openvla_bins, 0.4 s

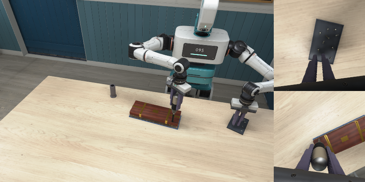R 214 80 1116, 0 78 63, -59 -50 63, 37. L 595 191 1198, 1 78 62, 96 17 -22, 14. Base. Camera 938, 0 -78 -62

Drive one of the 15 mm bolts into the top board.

128 128 128 128 128 128 0 128 128 128 128 128 128 28 128 128 128
